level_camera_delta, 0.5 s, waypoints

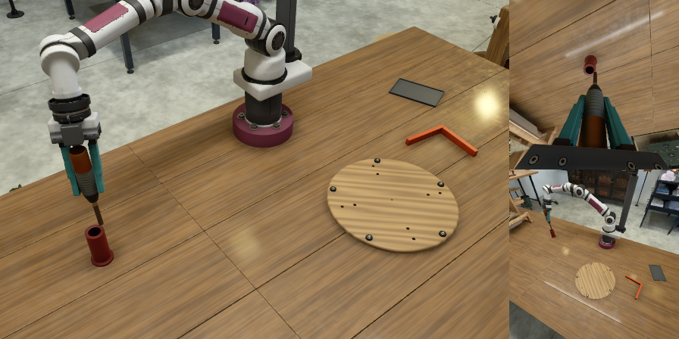R -307 654 679, 7 95 -30, 99 -2 17, 32. Camera 867, 0 67 75, 100 -1 0

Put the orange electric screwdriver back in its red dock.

R484586498500504502468
